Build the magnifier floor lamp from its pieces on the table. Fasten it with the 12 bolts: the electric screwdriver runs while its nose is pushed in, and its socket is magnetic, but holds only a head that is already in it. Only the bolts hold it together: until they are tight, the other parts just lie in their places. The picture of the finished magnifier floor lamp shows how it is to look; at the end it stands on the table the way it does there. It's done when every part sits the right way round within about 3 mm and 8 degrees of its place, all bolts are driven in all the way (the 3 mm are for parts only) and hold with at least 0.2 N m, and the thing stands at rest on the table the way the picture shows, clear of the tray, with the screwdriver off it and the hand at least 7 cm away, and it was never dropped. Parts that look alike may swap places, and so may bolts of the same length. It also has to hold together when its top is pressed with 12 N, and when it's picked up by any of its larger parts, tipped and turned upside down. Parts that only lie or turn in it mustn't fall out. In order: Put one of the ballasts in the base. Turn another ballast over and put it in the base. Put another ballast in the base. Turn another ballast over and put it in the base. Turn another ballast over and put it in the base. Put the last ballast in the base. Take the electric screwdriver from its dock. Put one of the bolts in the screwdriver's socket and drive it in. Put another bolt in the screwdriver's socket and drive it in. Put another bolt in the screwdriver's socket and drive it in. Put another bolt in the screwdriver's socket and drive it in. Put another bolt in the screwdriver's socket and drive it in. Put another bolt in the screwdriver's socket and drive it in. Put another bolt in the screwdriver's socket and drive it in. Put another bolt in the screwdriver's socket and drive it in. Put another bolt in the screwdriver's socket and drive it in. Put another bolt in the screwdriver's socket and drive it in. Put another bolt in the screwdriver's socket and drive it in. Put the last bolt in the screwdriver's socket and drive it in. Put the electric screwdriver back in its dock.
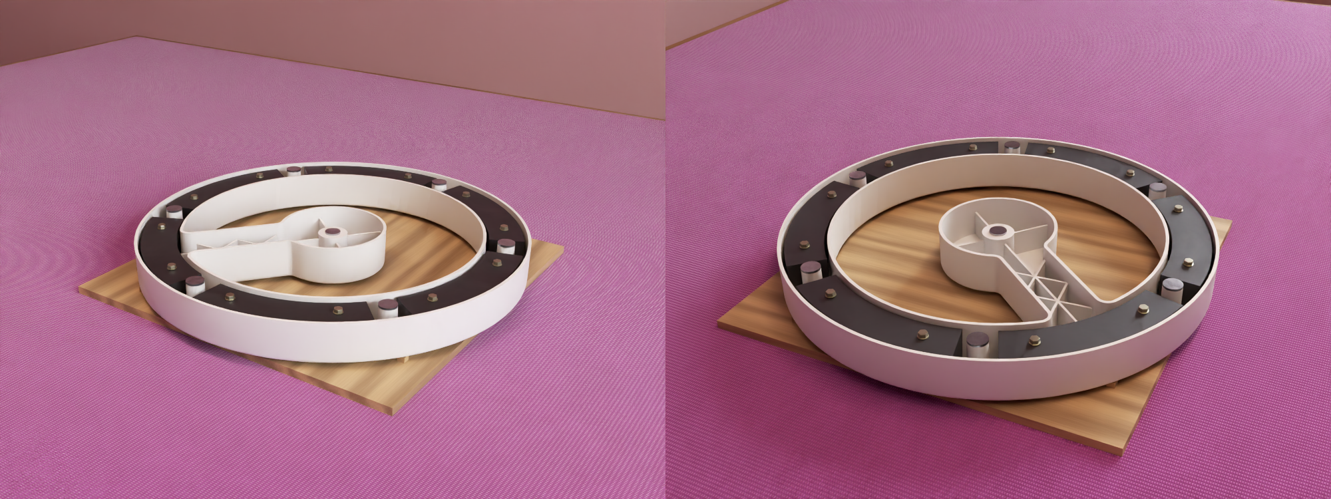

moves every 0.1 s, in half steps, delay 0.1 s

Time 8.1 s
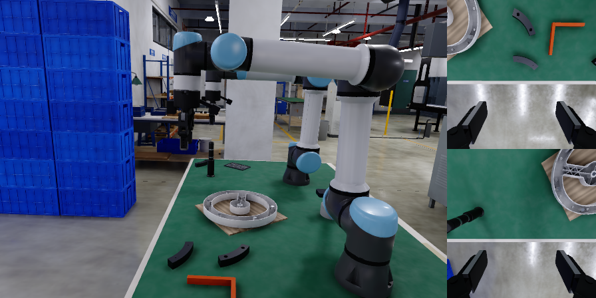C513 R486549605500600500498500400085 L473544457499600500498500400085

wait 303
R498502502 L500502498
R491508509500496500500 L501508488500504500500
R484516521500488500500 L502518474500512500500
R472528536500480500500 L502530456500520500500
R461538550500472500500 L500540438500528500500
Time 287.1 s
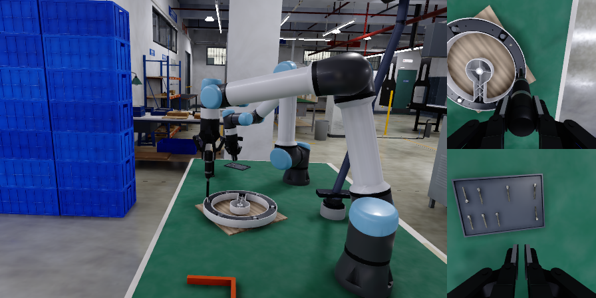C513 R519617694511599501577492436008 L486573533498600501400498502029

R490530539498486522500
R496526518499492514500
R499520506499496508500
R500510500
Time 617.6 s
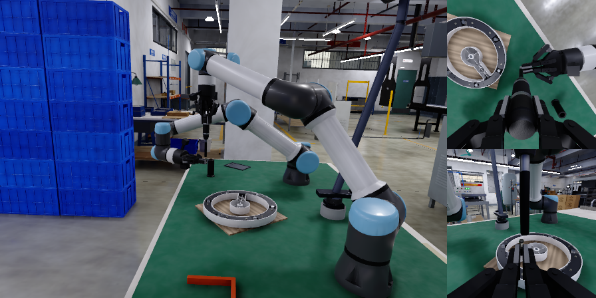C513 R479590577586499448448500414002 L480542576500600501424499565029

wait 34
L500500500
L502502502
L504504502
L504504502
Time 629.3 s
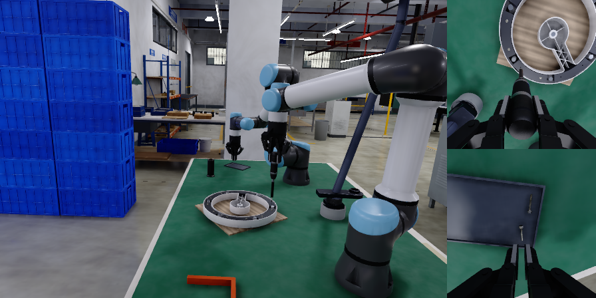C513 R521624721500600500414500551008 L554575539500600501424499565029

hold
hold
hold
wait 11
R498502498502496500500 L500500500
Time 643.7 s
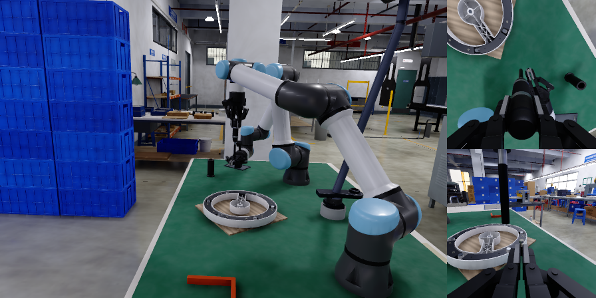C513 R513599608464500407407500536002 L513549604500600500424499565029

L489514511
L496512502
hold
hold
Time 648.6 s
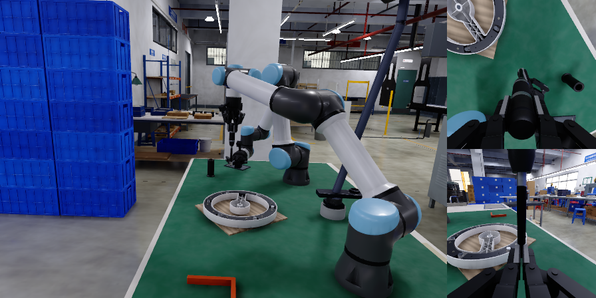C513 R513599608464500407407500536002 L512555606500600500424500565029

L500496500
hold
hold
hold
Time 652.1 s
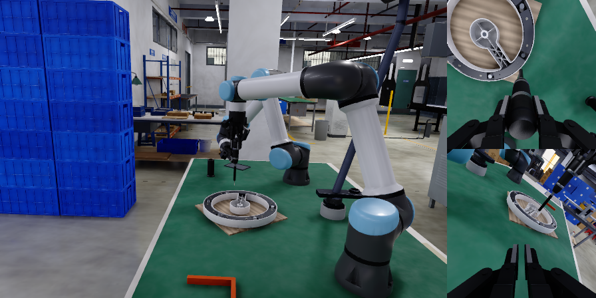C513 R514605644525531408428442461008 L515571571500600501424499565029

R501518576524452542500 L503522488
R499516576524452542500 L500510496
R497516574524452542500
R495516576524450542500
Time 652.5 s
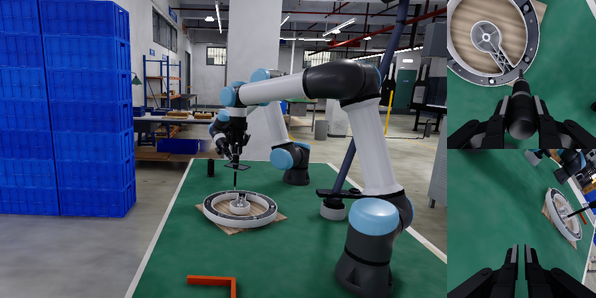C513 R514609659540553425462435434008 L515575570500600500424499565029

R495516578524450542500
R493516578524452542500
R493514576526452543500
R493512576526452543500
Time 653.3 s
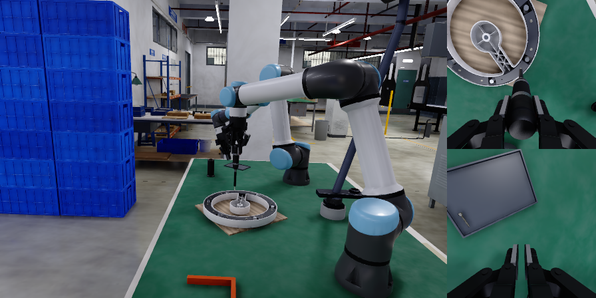C513 R510615694524595480556470423008 L515574570500600500424500565029

R490524563524456541500
R493528548521462536500
R497528530515472528500
R496522516510484517500
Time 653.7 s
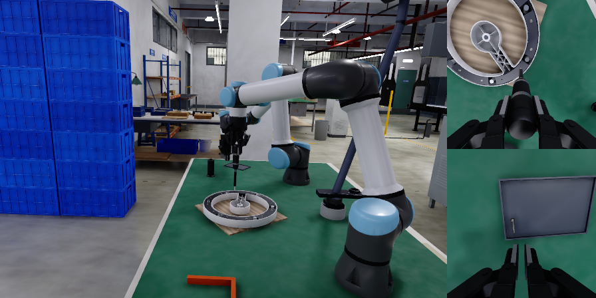C513 R509621705503600497580495440008 L515574570500600500424500565029

R497514508507492509500
R500508502
R500504500
hold
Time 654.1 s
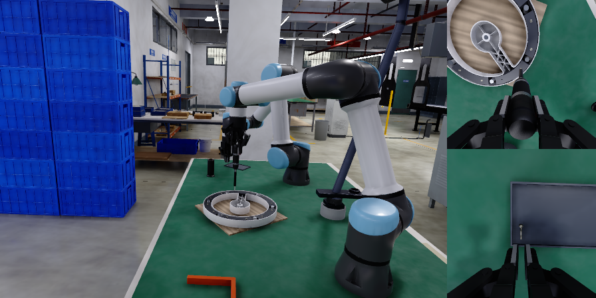C513 R509623706500600500582500443008 L516575570500600500424500565029

R500500500
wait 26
R502502502 L500500500
R504504504 L500502500
R508506505 L500504502
R508508505498502500500 L500504502
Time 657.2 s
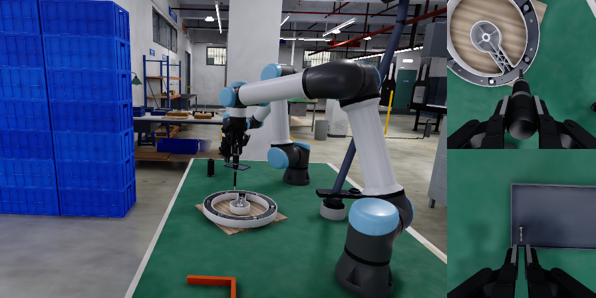C513 R509623706499600500582500443008 L515575570500600500424500565029

R508508505 L500506500
R508506505500500500500 L500506500
R508506505 L500506500
R508506505 L500504500
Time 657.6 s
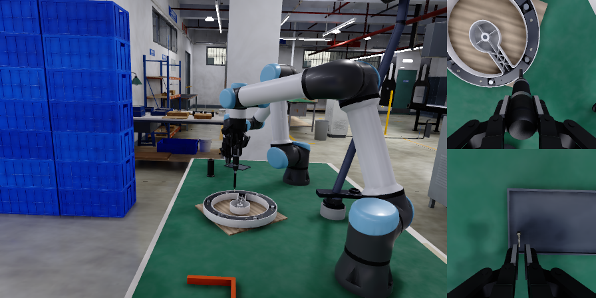C513 R511625707499600499582500442008 L515577570500600500424499565029

R508506505 L500502500
R508506505 L500500500
R506508505 L500500500
R504508502
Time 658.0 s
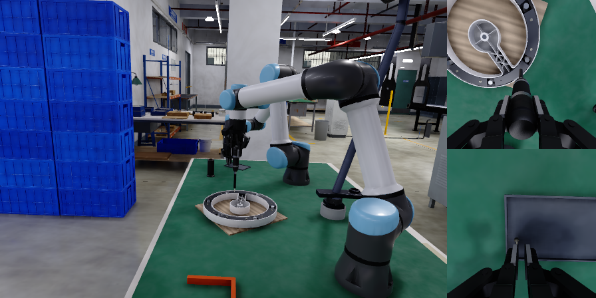C513 R512626708499600499582500442008 L515577570500600500424500565029

R502506502
R502504500
R502504498
R504502496
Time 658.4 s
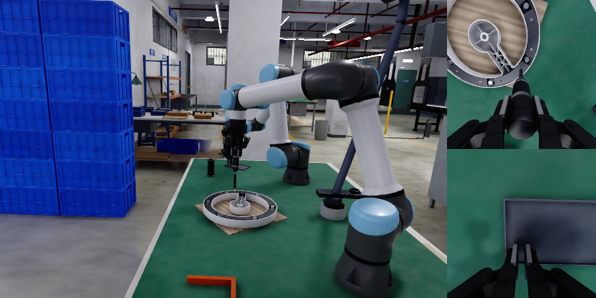C513 R513627709499600500582500442008 L515577570500600500424500565029

R507502495
R507502495
R504502496
R502498498
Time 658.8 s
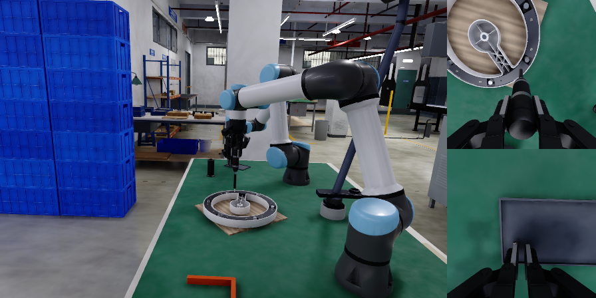C513 R514627708499600500582500442008 L515577570500600500424500565029

R500494498
R496494498
R492494495
R492494495
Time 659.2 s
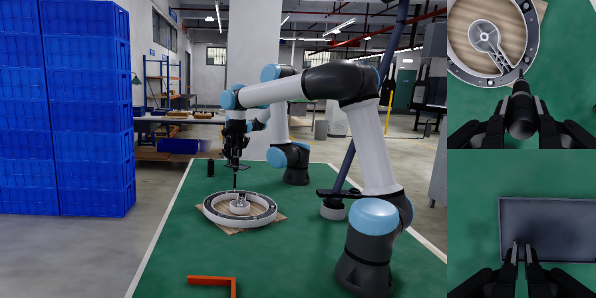C513 R514626707499600499582500442008 L515577570500600500424500565029

R490492495
R490494495
R492494495
R492494495
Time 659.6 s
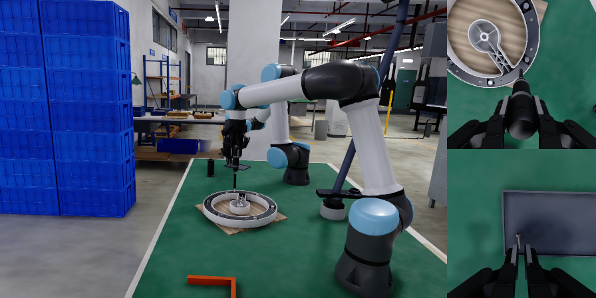C513 R512625706500600500582500442008 L515577570500600500424500565029

R490494495
R492496495
R494496497
R496496500
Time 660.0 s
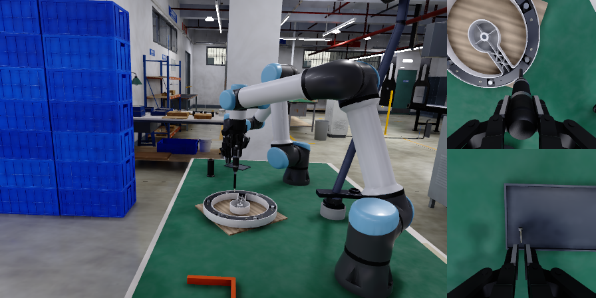C513 R510624705500600499582500442008 L515577570500600500424500565029

R498498500
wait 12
L500500500
R502502502500498500500 L500502500
R504506504500496500500 L500504500
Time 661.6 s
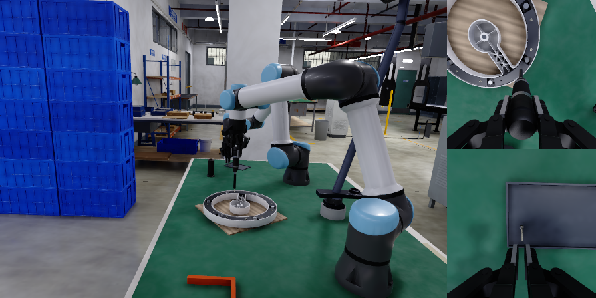C513 R510624705499600499582500443008 L515578570500600500424500565029

R504508504500496500500 L500506500
R504508504500496500500 L500508500
R505508507 L500510500
R505510507 L500508498
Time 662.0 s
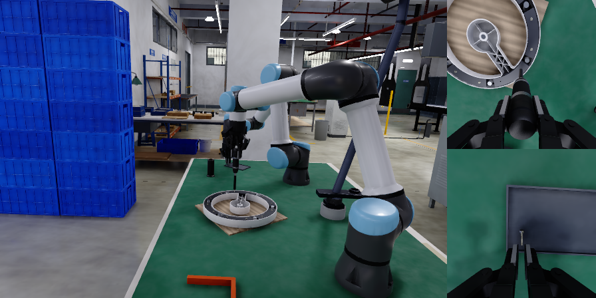C513 R511626706500600499583500445008 L515580570500600500424499565029

R506510505 L502504496
R504510504 L505500494
R502510502 L505500494
R500508500
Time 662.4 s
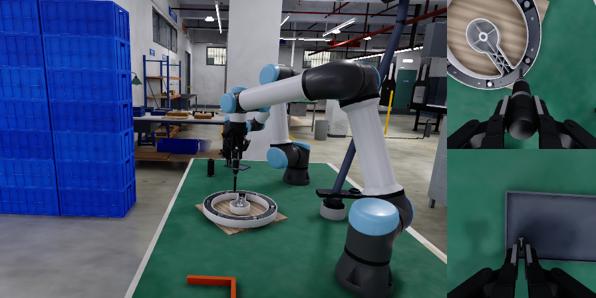C513 R512628707500600499583500445008 L516580569499600501424498565029

R500506500 L500502500
R500506500 L498504502
L498506504
L498508504
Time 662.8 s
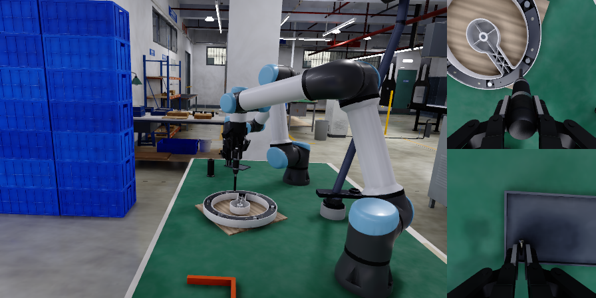C513 R512629707500600499583500445008 L516580569499600501424499565029

L500508502
L500510500
hold
hold
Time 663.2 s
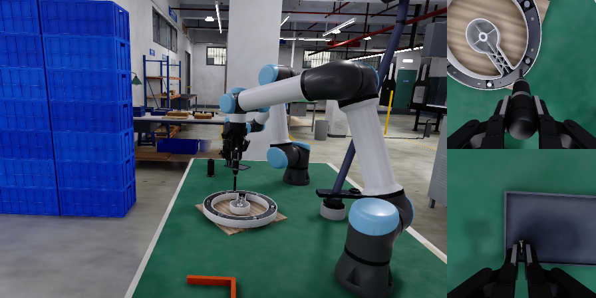C513 R512629707500600499583500445008 L516581570500600500424500565029

L500508500
hold
hold
hold
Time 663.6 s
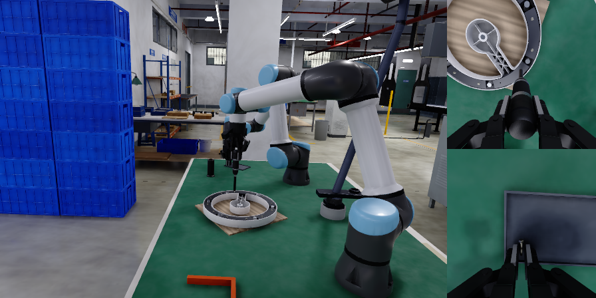C513 R512629707500600499583500445008 L515581570499600500424500565029

L500510500
hold
hold
hold
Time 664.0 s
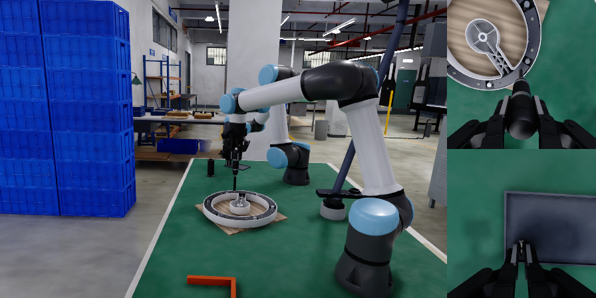C513 R512629707500600499583500445008 L515581570500600500424500565029

hold
hold
hold
hold
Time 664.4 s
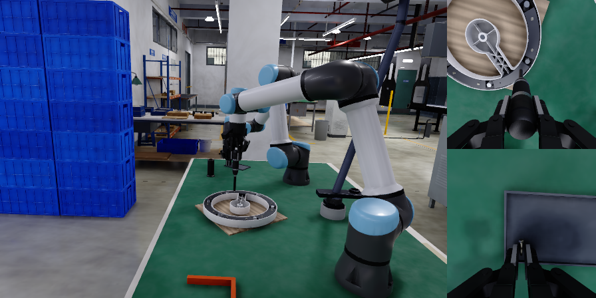C513 R512629707500600499583500445008 L515581570499600500424499565029

hold
hold
hold
hold
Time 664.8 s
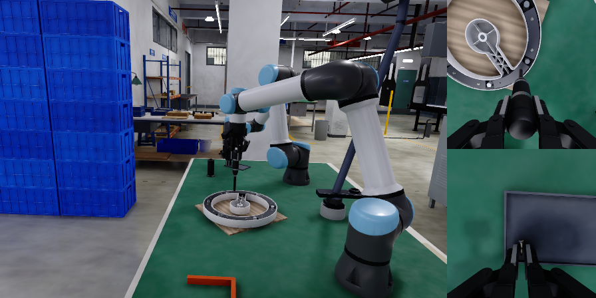C513 R512629707500600499583500445008 L515581570499600500424499565029

hold
R500500500500500500492
hold
hold
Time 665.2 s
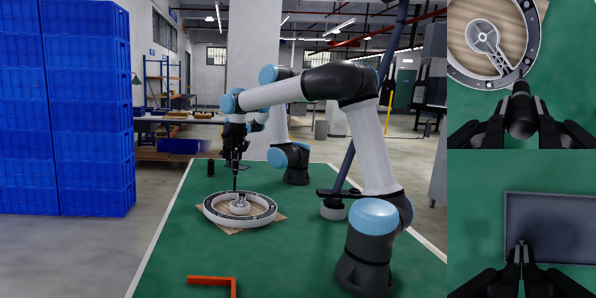C513 R512629707500600499583500445002 L515581570499600500424499565029

hold
R500498500
R500490500
R502478498500502496500
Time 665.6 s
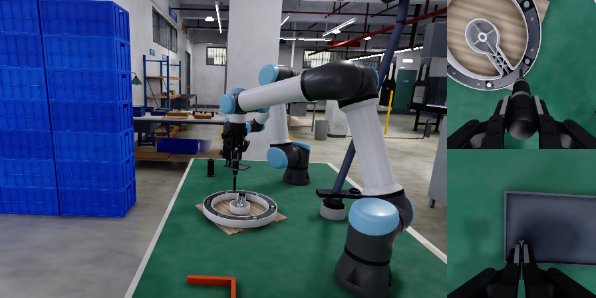C513 R512628707500600499583500445002 L515581570499600500424499565029

R503462494503506490500
R506452484504510484500
R513452465504516478500 L502510500
R521460444505520472500
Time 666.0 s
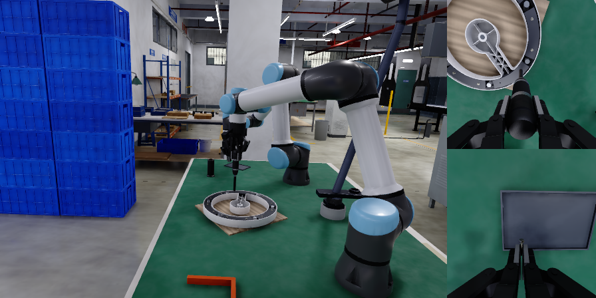C513 R514619703510600501578493438002 L515581570499600500424499565029

R525470424507520469500
R531478411507522467500 L500512500
R533480405507522467500
R533482403505522466500
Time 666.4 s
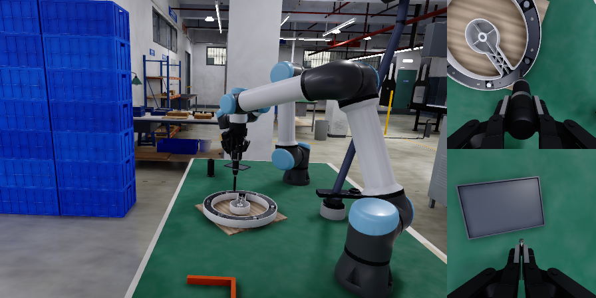C513 R520614685532595504565481426002 L515581570499600500424499565029

R533480403505522466500
R533482405505524466500
R533482403505524466500
R533482403503524466500
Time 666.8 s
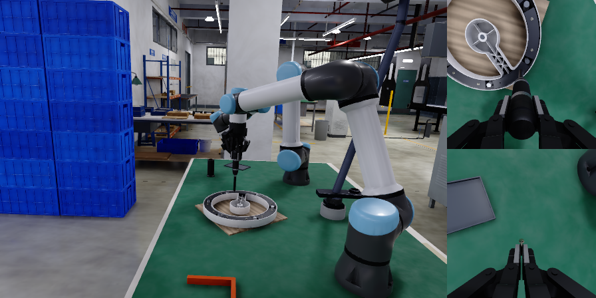C513 R527609664554584502546473415002 L516581570499600500424499565029

R534480401503524466500
R533480403505524466500
R533482403505524466500
R531482403505524468500
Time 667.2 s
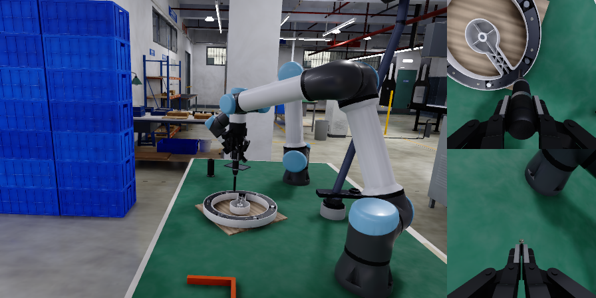C513 R534605643571570495524469408002 L515581570499600500424499565029

R532482401505524466500
R531480403505524466500
R533480403503524466500
R532480401505524466500
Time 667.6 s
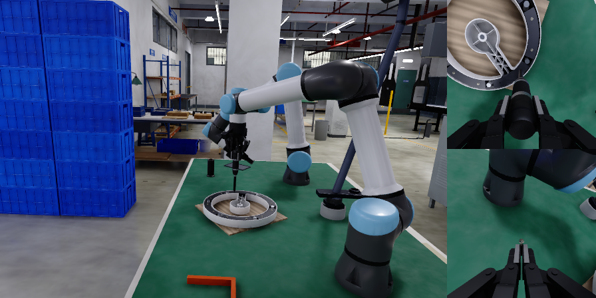C513 R541601622584552486502471404002 L515581570499600500424499565029

R529482402505526466500
R532480401505526466500
R532480401505526468500
R529480402505524468500
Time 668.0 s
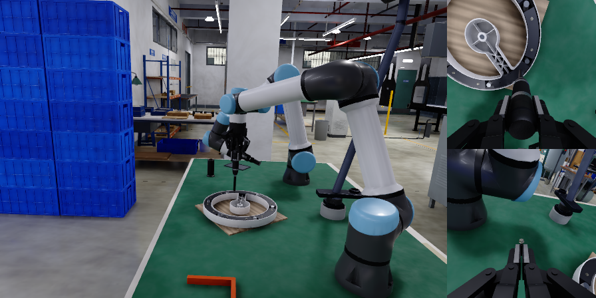C513 R548596601591532473480478405002 L515581570499600500424499565029

R530480400505526466500
R530480400507526467500
R529480402507526469500
R529482408505524470500
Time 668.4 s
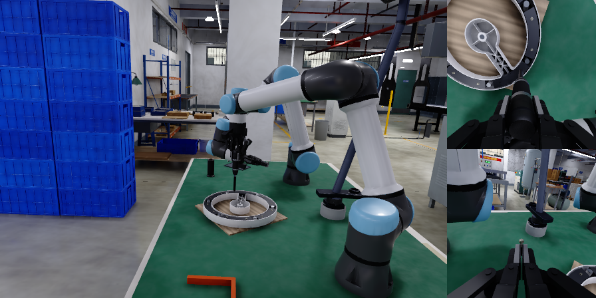C513 R554592580590513459460490409002 L516581570499600500424499565029

R524486422504522474500
R516490439504518478500
R509494465503512486500
R504498480
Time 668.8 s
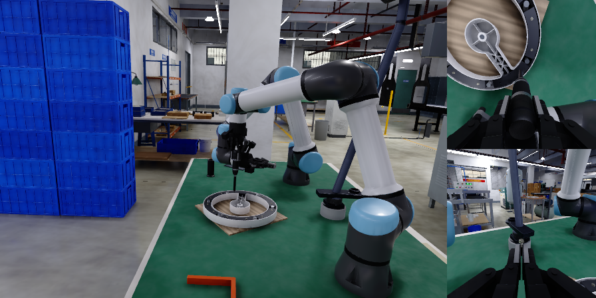C513 R558589567587501450450499413002 L515581570499600500424499565029

R501500492
R500500498
hold
hold
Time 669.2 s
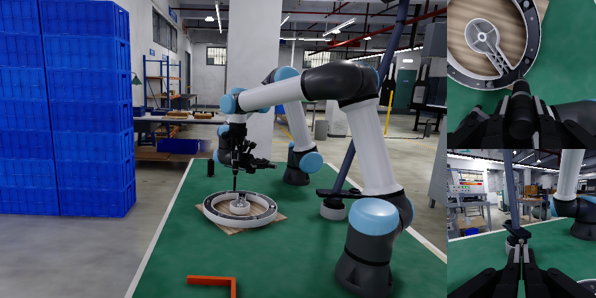C513 R559589566586500448448500414002 L515581570499600500424499565029

hold
hold
hold
L500514500
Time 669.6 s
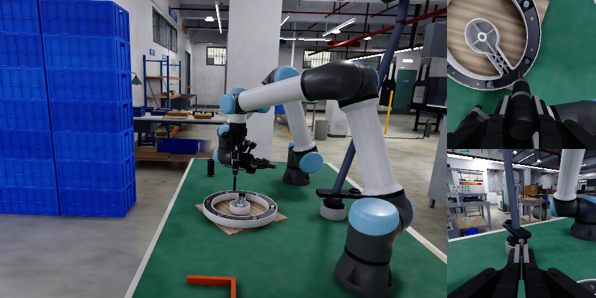C513 R559589566586500448448500414002 L515581570499600500424499565029

hold
hold
hold
hold
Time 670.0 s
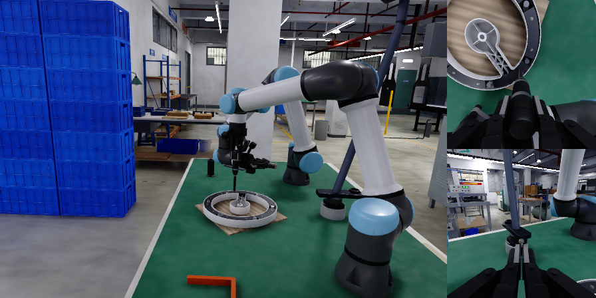C513 R559589566586500448448500414002 L515581570499600500424499565029

hold
L502516500
hold
hold
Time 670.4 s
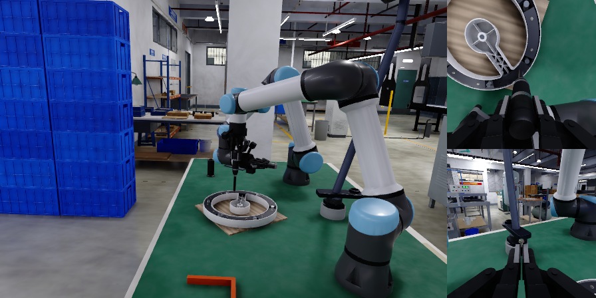C513 R559589566586500448448500414002 L516581570499600500424499565029

hold
hold
hold
hold
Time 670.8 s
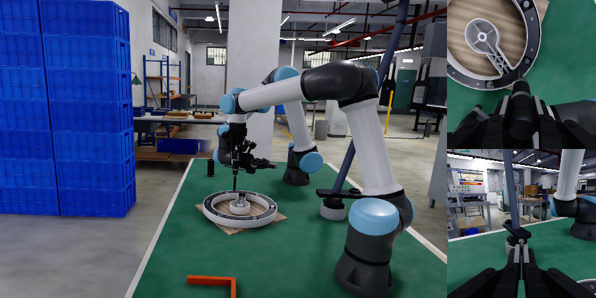C513 R559589566586500448448500414002 L515581570499600500424499565029

hold
hold
hold
hold
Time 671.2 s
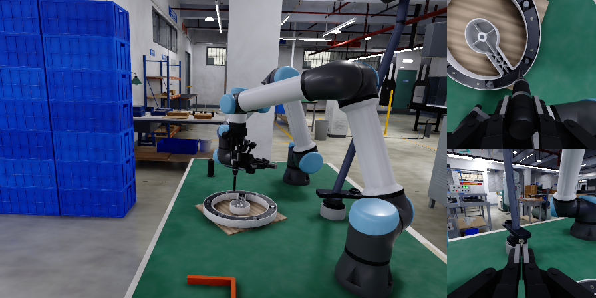C513 R559589566586500448448500414002 L516581570499600500424499565029

hold
hold
hold
hold
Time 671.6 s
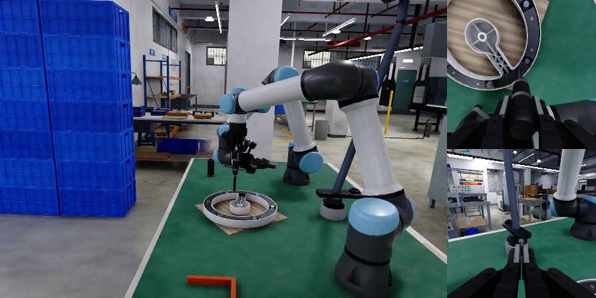C513 R559589566586500448448500414002 L515581570499600500424499565029

L500514500
L500508500
L500498498
L500488498
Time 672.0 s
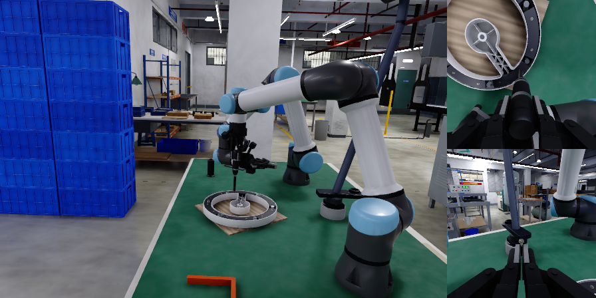C513 R559589566586500448448500414002 L515580570499600500424499565029

L502480500
L500474500
L500472500
L500480500
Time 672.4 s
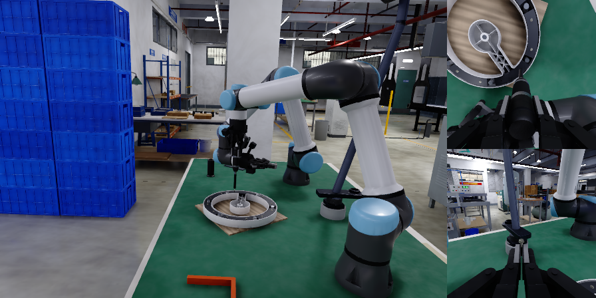C513 R559589566586500448448500414002 L516576570500600500424499565029

hold
L500496500
hold
hold
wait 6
